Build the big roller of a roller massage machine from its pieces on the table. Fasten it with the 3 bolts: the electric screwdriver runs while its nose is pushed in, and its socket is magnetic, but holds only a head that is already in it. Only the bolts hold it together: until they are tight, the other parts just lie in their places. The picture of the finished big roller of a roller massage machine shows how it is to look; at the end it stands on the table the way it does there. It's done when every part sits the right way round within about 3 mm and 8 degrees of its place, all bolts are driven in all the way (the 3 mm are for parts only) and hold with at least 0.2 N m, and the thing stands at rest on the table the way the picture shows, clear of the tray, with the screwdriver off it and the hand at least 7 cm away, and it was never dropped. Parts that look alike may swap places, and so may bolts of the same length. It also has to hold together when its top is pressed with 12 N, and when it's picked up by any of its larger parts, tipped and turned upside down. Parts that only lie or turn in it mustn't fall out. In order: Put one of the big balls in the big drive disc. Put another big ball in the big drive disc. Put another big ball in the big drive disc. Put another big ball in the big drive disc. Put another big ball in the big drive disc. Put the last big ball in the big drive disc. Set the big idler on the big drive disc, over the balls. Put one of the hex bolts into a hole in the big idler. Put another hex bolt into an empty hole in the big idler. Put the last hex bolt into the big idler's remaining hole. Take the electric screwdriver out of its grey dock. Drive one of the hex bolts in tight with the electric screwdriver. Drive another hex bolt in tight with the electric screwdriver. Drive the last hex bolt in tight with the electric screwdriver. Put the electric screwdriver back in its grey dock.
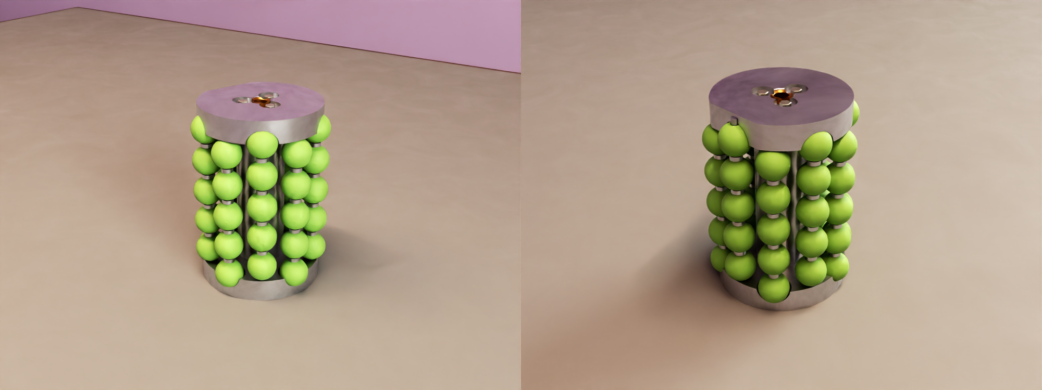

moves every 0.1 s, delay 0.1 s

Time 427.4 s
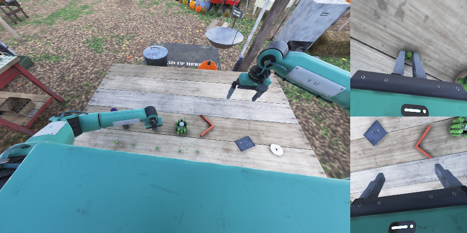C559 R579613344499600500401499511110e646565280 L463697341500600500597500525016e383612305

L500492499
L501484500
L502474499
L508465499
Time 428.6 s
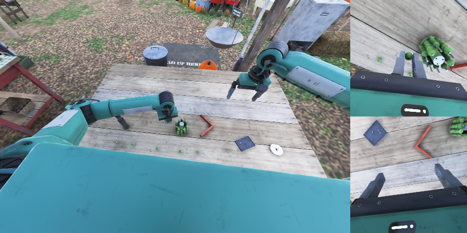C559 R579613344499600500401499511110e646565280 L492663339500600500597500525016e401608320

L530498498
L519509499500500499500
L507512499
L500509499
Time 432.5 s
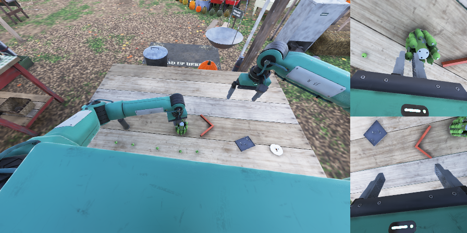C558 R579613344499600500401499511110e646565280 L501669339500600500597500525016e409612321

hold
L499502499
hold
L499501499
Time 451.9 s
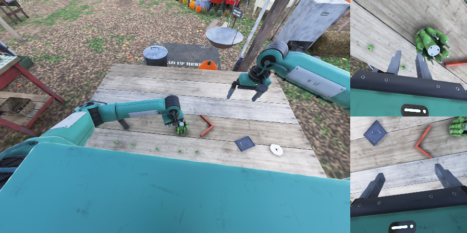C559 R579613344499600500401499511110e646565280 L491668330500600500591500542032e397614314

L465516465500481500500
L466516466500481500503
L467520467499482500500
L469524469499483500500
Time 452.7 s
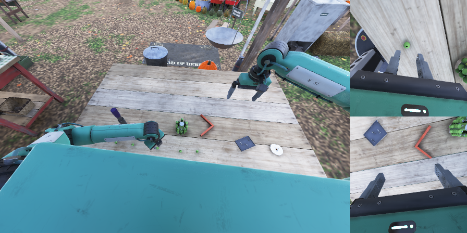C558 R579612344499600500401499511110e646565280 L469686307500600500564500577035e378619292

L499508499
hold
hold
hold
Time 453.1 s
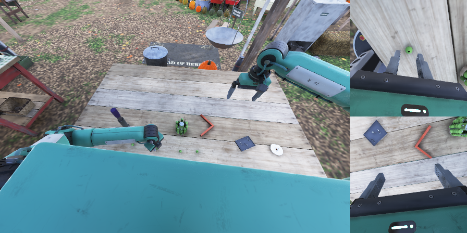C558 R579613344499600500401499511110e646565280 L468690307500600500564500577035e378620292

hold
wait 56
L499503499
L500508500
L500513500
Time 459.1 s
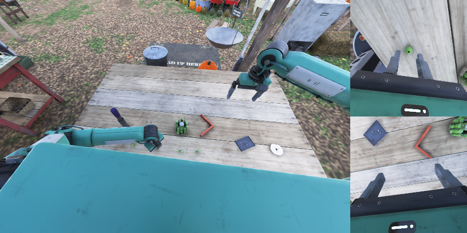C558 R579613344499600500401499511110e646565280 L469691307500600500564500577035e378620291

L499515499
L499514499
L499511499
L500505499
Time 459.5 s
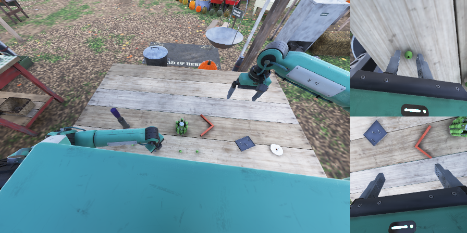C558 R579613344499600500401499511110e646565280 L468697307500600500564500577035e379622290

L500501499
hold
L500500499500500500465
hold
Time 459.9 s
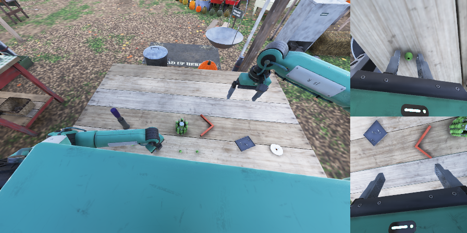C558 R579613344499600500401499511110e646565280 L468698307500600500564500577030e379622290

hold
L499499500
hold
hold
L500499499
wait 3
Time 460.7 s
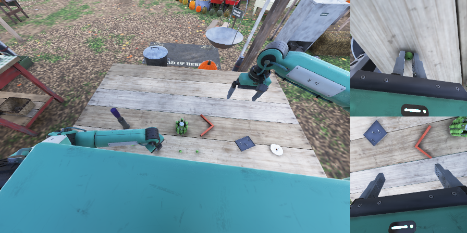C558 R579613344499600500401499511110e646565280 L468697307500600500564500577017e379622290

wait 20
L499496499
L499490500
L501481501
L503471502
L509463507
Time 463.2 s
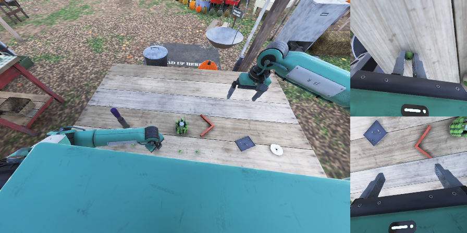C558 R579613344499600500401499511110e646565280 L469692308500600500564500577017e378620292

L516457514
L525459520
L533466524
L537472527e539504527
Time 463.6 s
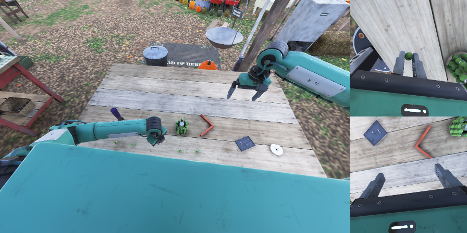C558 R579613344499600500401499511110e646565280 L477675315500600500564500577017e387619302

L539475529
L539476529
L539475529
L534484526
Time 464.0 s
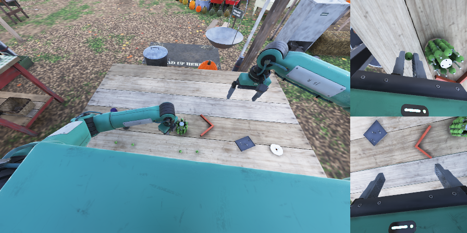C558 R579613344499600500401499511110e646565280 L493665327500600499564501577017e404619313

L528498521
L518509513
L507512504
L500509500
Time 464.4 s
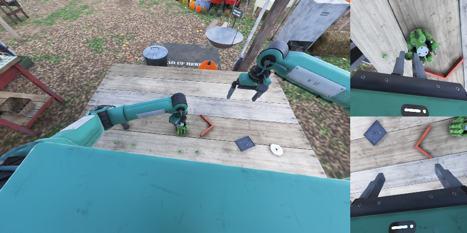C559 R578613344499600500401499511110e646565280 L504665335500600499564501577017e413619317

hold
L499500499
hold
hold
hold
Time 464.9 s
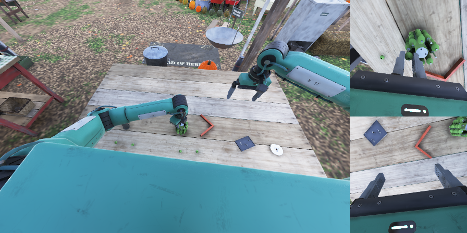C559 R579613344499600500401499511110e646565280 L504667335500600500564500577017e413619316

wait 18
L499500499
L499501499
L499503499
L499503499
L499503499
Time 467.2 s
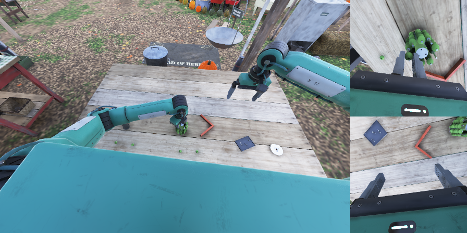C559 R579613344499600500401499511110e646565280 L504668335500600500564500577017e413619316

hold
L499501499
hold
L499501499
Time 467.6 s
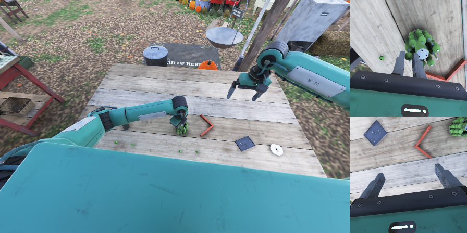C559 R579613344499600500401499511110e646565280 L504669335500600500564500577017e413620316

hold
L499501499
hold
L498501499
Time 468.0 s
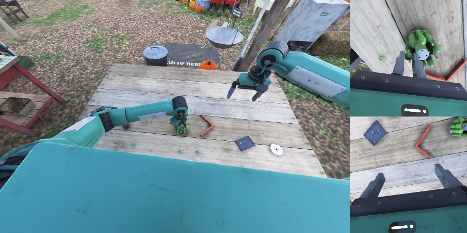C559 R579613344499600500401499511110e646565280 L504669335500600500564500577017e413620316

hold
L498501499
L498502499
L498502499
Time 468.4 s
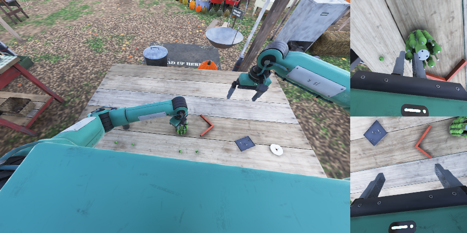C558 R579613344499600500401499511110e646565280 L503670335500600500564500577017e412620315

L499502500
L499503499
L499505499
L499505499
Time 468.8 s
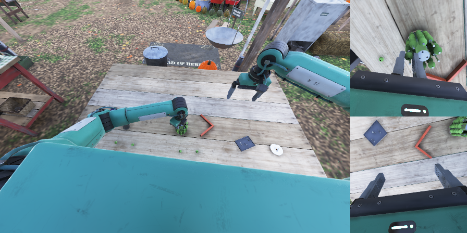C558 R579613344499600500401499511110e646565280 L504671335500600500564500577017e412620315

L499504499
L499502499
L499501499
hold
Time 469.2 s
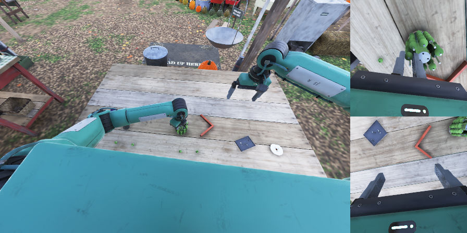C558 R579613344499600500401499511110e646565280 L504673335500600500564500577017e412621315

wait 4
L499499499500500500514
L499499499500500500510
hold
hold
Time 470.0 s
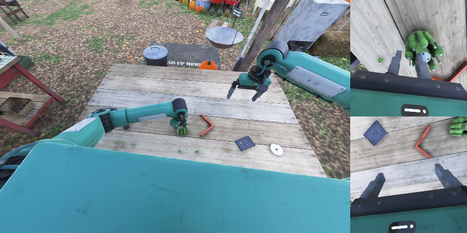C559 R579613344499600500401499511110e646565280 L504673334500600500564500577027e413621315

hold
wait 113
L499497499
L499493499
L496486499e498498501
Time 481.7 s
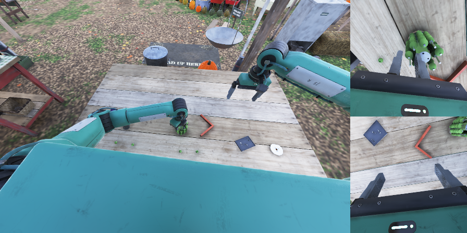C559 R579613344499600500401499511110e646565280 L504672334500600500564500577027e412620315

L490478498
L479478494500500500505
L465490489
L454502486
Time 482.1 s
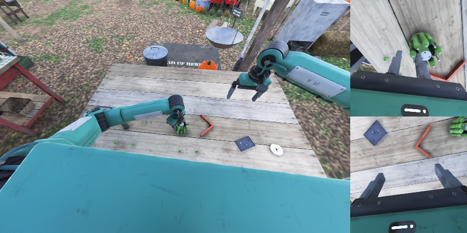C559 R578613344499600500401499511110e646565280 L495665332500600500564500577032e404618314

L449508486
L449509486
L450509486
L451509485e455489472
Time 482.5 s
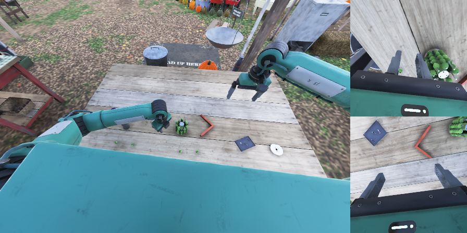C558 R579613344499600500401499511110e646565280 L475669327500600500564500577032e384614305

L451509484
L450509484500500500505
L448509484
L448509485
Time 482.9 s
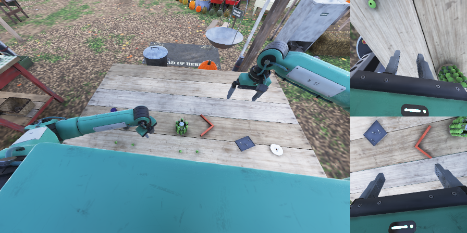C558 R579613344499600500401499511110e646565280 L454673320500600500564500577037e366606291

L449509486
L450510487
L451515488
L459521490500500500503
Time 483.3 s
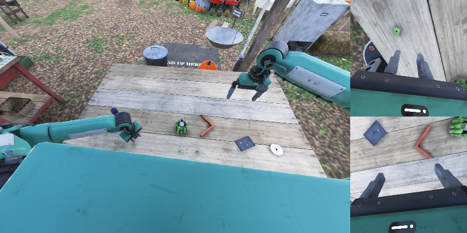C558 R579613344499600500401499511110e646565280 L433678315500600500564500577037e352594279

L473526492
L486525495500500500496
L495519498
L500511499
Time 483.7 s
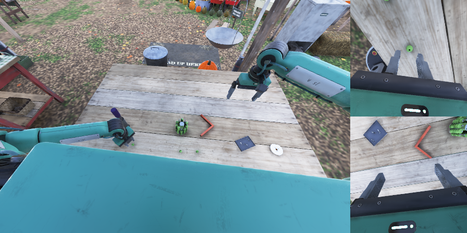C558 R579613345499600500401499511110e646565280 L425688313500600500564500577036e350593275

L501505498
hold
L500499499
hold
hold
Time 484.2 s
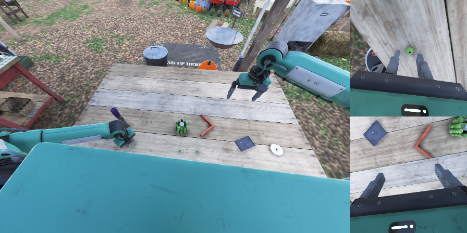C558 R579613344499600500401499511110e646565280 L425689313500600500564500577036e350594275

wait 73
L501503499
L501507499
L501512499
L501515500
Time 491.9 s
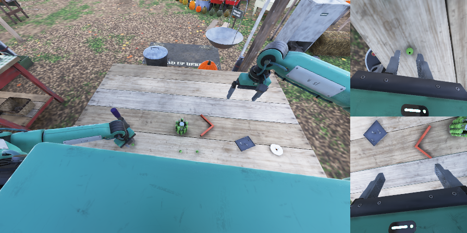C558 R579613344499600500401499511110e646565280 L425691313500600500564500577036e351595275

L501515500
L501511500
L501506500
hold
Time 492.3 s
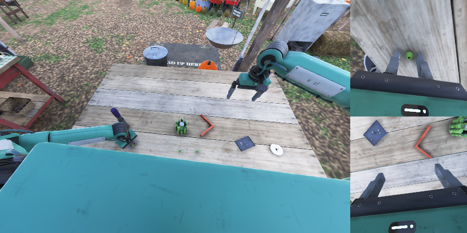C558 R579613344499600500401499511110e646565280 L426697313500600500564500577036e353598275

hold
L500499499500500500464
hold
hold
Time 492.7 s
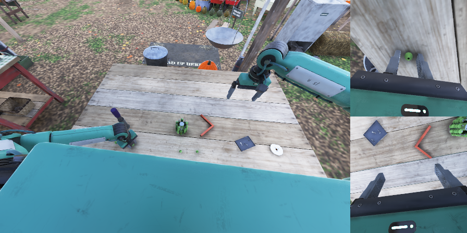C558 R579613344499600500401499511110e646565280 L426697313500600499564500577019e353598275

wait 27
L500499499
L500495499
L501489500
L502479500
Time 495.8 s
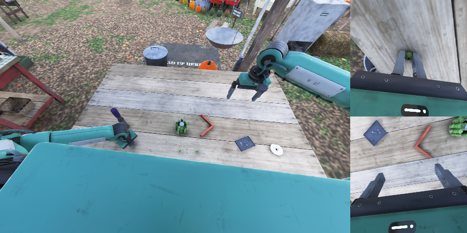C558 R579613344499600500401499511110e646565280 L426696313500600500564500577017e352598275

L504471501
L512464504
L522462508
L534467512
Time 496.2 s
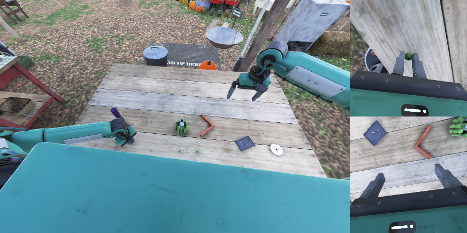C558 R579613345499600500401499511110e646565280 L429684315500600500564500577017e352595278

L542476515
L546484517
L547487518
L547488518
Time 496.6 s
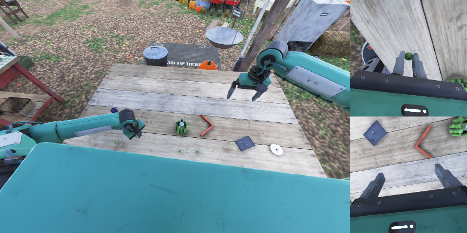C558 R579613344499600500401499511110e646565280 L447674322500600499564500577017e363605289

L547488517
L546489517
L546489517501500500500
L546489517
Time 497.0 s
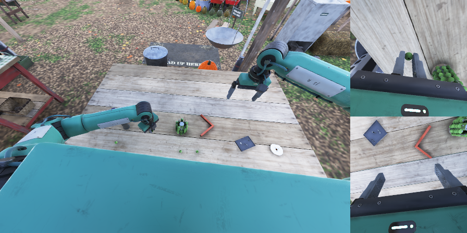C558 R579613344499600500401499511110e646565280 L466670329500600499564500577017e380613302

L547489517
L548488518
L548488518
L547488517
